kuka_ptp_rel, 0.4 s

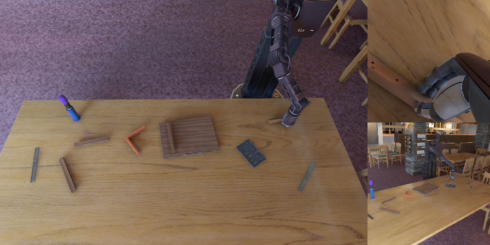R joints 74 16 -114 51 95 -59 30, 530 -98 23, -59 -8 -80, 80 10 -60, 13, tips 13 24 105, 20 48 106, 5 51 106, -8 35 51, -18 34 46. Torso joints 698. Base. Camera 1259 -749 1180, -52 2 -85, 2 100 2

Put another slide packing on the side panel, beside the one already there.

PTP_REL {A1 5.24, A2 5.83, A3 -7.86, A4 18.12, A5 -18.09, A6 14.35, A7 22.90}
GRIP(28.9)
SET_thumb({thumb_x -0.2, thumb_y -6.8, thumb_z 0.0})
SET_index({index_x -0.1, index_y 12.3, index_z 0.0})
SET_middle({middle_x 0.0, middle_y 8.8, middle_z 0.1})
SET_ring({ring_x 0.8, ring_y 0.2, ring_z 1.4})
SET_little({little_x -0.2, little_y 0.0, little_z 1.0})
SET_torso({t1 -1.7})
